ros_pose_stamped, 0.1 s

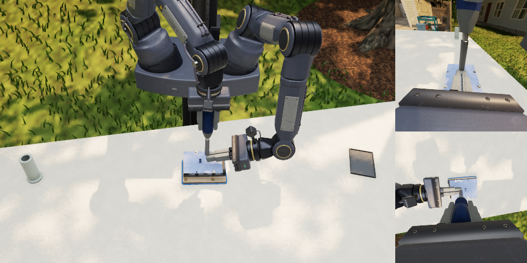R 471 50 212, 0 0 -100, 9 -100 0, 32. L 472 61 78, 0 -96 -28, -100 0 -1, 2. Base. Camera 1233 56 920, -72 -3 -69, -5 100 0
right_pose: {position: {x: 0.4712, y: 0.0498, z: 0.2123}, orientation: {x: -0.999, y: -0.045, z: 0.002, w: 0.001}}
right_gripper: {position: 0.0324}
left_pose: {position: {x: 0.4719, y: 0.0606, z: 0.0776}, orientation: {x: 0.564, y: -0.568, z: 0.425, w: 0.423}}
left_gripper: {position: 0.0022}
base: {forward: 0.0000, left: 0.0000, turn_left: 0.000}

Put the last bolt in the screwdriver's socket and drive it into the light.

right_pose: {position: {x: 0.4713, y: 0.0497, z: 0.2118}, orientation: {x: -0.986, y: -0.167, z: 0.003, w: 0.004}}
right_gripper: {position: 0.0000}
left_pose: {position: {x: 0.4716, y: 0.0605, z: 0.0778}, orientation: {x: 0.563, y: -0.568, z: 0.425, w: 0.423}}
left_gripper: {position: 0.0005}
base: {forward: 0.0000, left: -0.0001, turn_left: 0.000}
